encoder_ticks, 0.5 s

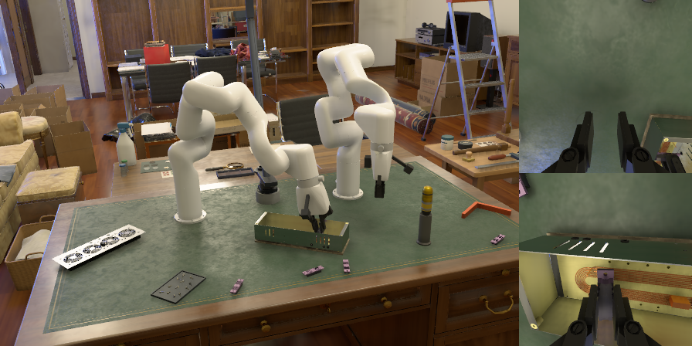R joints 39 20 9 124 -4 25 86, 416 73 72, 12 17 -98, -56 -80 -21, 15. L joints -12 -24 15 153 8 51 56, 381 312 154, 0 0 -100, 86 -51 0, 26. Camera 1867 -446 856, -91 20 -36, 24 97 -5
2497,2270,2149,3461,2003,2329,3025,15,1909,1771,2220,3784,2143,2631,2682,26

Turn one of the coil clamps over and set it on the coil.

2495,2276,2149,3464,2005,2320,3022,0,1909,1778,2225,3792,2141,2616,2685,26
